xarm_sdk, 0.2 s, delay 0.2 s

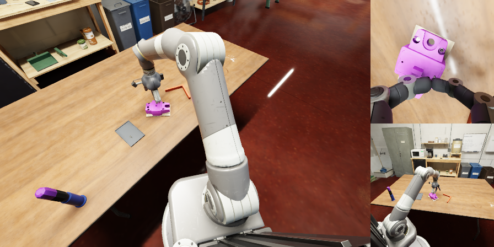R 649 190 71, -10 -2 -99, 97 22 -11, 0, tips 0 -13 158, 30 117 162, 0 8 160, -30 117 163. Base. Camera 10 143 720, 56 -11 -82, -19 -98 0
arm.set_servo_cartesian([648.7, 189.9, 71.1, -173.9, 0.0, 102.6])
arm.set_gripper_position(0)
arm.move_thumb(0.0, -12.7, 158.0)
arm.move_index(30.3, 117.4, 162.2)
arm.move_middle(0.0, 8.3, 160.3)
arm.move_ring(-30.3, 117.2, 162.9)
base.move(0.0, 0.0, 0.0)

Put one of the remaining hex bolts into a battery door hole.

arm.set_servo_cartesian([648.6, 190.0, 68.2, -173.9, 0.0, 102.6])
arm.move_thumb(0.0, -10.8, 156.9)
arm.move_index(30.3, 117.4, 162.1)
arm.move_middle(0.0, 6.7, 159.4)
arm.move_ring(-30.3, 116.5, 163.6)
base.move(-0.1, 0.0, 0.0)
